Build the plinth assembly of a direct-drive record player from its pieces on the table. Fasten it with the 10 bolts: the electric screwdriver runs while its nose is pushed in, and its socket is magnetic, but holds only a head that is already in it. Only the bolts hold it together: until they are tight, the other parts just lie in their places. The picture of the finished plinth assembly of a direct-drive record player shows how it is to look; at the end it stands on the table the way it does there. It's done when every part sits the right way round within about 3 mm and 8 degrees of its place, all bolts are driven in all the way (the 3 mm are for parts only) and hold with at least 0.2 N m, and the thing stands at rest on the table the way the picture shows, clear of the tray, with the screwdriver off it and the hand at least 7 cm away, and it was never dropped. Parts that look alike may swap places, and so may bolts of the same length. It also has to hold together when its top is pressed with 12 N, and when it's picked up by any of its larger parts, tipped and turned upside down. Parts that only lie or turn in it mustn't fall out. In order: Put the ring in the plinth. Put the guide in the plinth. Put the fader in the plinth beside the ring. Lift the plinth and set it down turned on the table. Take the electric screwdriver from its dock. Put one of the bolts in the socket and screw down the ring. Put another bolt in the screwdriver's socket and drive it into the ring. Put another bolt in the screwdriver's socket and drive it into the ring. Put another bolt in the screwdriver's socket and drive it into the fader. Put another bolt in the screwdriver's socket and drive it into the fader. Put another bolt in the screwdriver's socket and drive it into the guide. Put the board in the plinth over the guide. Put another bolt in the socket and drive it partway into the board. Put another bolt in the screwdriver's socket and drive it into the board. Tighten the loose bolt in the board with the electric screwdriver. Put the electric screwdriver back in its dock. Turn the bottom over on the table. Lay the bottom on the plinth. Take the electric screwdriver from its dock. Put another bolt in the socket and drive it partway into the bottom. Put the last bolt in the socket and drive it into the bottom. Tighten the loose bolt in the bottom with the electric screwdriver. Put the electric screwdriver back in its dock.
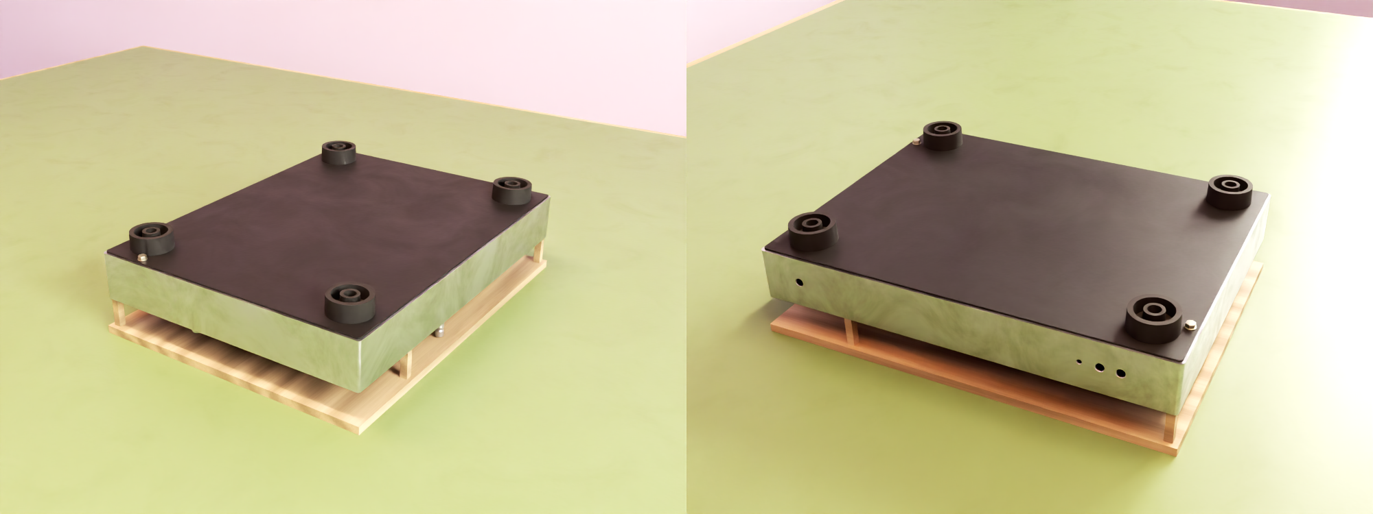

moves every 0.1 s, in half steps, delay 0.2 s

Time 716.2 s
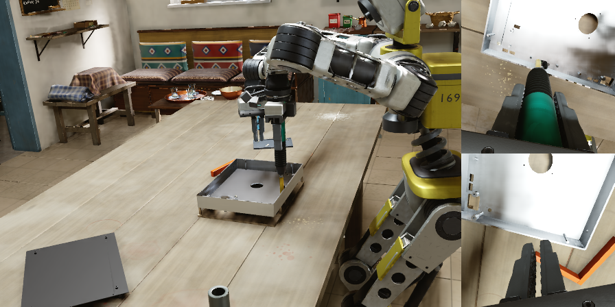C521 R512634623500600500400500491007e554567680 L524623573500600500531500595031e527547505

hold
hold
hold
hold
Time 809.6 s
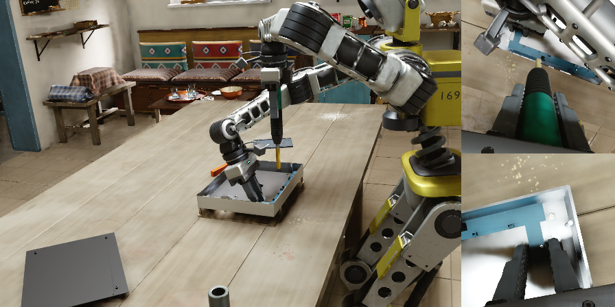C521 R508658563537592484460500408024e540594618 L522601574500600500527500596031e532537503

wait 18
R497494501
R492480503
R487464505
R481452507
R484446506
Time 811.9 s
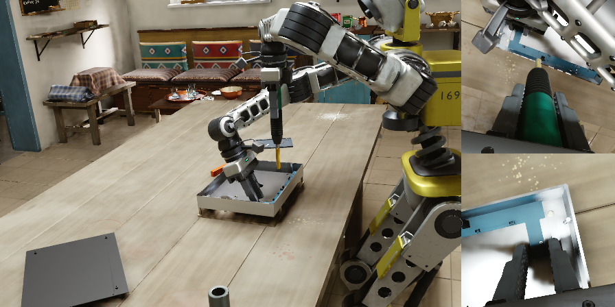C521 R506655563537592484460500408024e540593618 L522601574500600500527500596031e532537503

R492444503
R499452502
R499468502
R500482500
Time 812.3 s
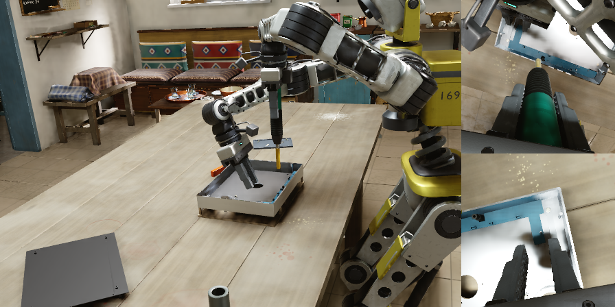C521 R504643565537592484460501408024e539586619 L522601574500600500527500596031e532537503

hold
hold
hold
hold
